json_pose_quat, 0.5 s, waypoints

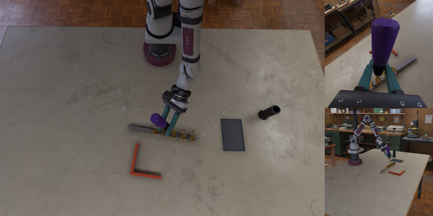R 444 23 148, 70 -33 -63, -63 -70 -33, 29. Camera 559 9 781, -30 1 -95, -1 100 1
{"arm": {"position": [0.444, 0.023, 0.148], "rotation": [0.000, 0.816, -0.385, 0.431], "gripper": 0.029}}

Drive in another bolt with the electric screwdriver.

{"arm": {"position": [0.461, 0.046, 0.168], "rotation": [0.157, 0.816, -0.299, 0.469], "gripper": 0.000}}
